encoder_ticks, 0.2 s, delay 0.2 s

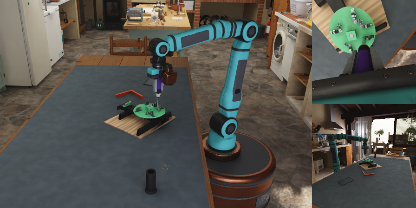R joints -31 -12 110 0 81 -99, 466 248 208, 0 1 -100, -77 -64 -1, 29. Base. Camera 379 1782 846, 6 -90 -43, -100 -7 1
1690,1917,3302,2048,2972,927,29,0,0,2048

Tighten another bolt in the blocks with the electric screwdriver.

1690,1917,3307,2048,2968,927,0,0,0,2048
